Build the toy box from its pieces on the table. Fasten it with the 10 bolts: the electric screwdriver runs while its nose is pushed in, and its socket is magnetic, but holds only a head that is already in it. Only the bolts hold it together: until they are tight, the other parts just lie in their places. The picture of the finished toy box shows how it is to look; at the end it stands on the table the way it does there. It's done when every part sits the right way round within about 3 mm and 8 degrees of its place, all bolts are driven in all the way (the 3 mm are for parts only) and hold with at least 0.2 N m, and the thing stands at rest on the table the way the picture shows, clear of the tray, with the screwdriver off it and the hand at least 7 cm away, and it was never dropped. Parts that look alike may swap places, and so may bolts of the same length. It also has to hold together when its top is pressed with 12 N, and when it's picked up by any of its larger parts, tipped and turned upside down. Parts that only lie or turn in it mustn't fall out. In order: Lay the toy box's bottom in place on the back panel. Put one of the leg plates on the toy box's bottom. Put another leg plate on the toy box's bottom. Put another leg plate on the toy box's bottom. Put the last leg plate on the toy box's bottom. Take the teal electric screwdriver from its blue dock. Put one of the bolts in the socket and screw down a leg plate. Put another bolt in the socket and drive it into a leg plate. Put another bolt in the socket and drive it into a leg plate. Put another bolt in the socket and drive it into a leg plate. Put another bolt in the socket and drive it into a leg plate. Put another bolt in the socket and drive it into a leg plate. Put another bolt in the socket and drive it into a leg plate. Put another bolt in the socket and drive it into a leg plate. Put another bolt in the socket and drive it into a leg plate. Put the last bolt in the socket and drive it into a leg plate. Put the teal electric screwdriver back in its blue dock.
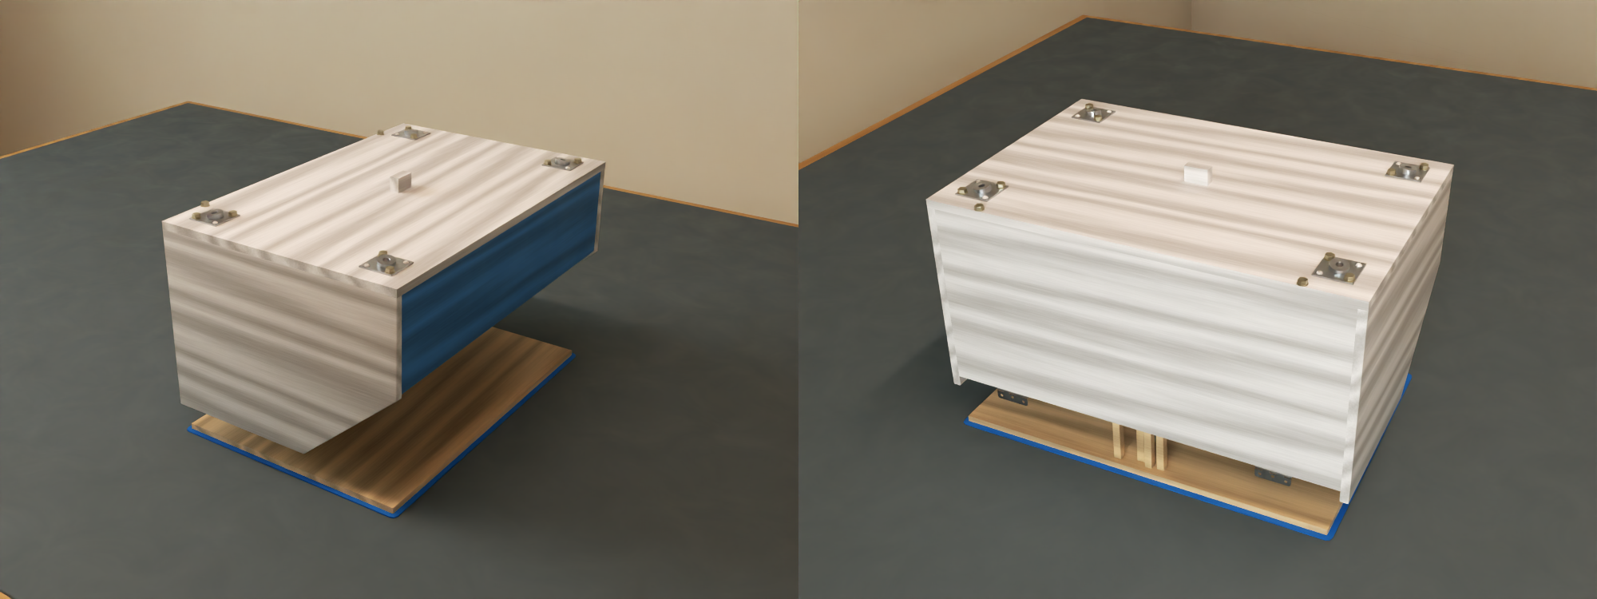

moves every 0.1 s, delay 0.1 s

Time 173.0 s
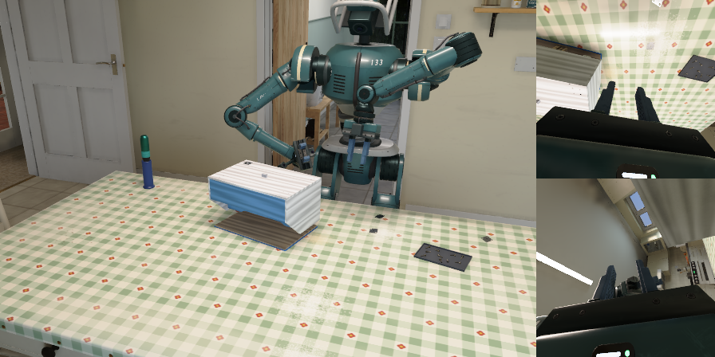C520 R534621655500456410525587458036e471605715 L575622623486597479583500445036e644531613

L539516490501490499500
L545518488501488499500
L547519489501488499500e547524501
L548519490501488499500e555538504
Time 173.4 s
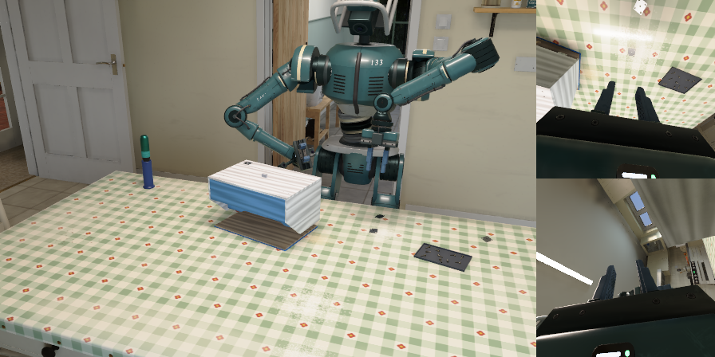C520 R534621655500456410525587458036e471605715 L593629618490597478591500459036e661538612

L549519490501487499500e557541510
L550519489501487499500e555537518
Re499502500 L550519488500487498500e551531524
L549519487500487498500e546528529
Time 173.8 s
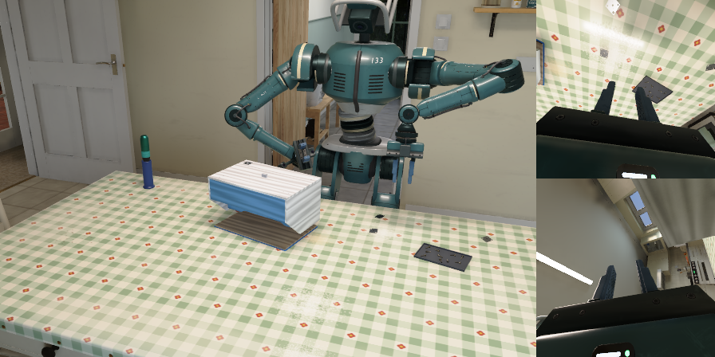C520 R534621654500456410525587458036e471604715 L614638613496598478597499477036e685553620

L548520487500487499500
L548520486499487499500e536518532
L548521487499488499500
L548520488500488499500
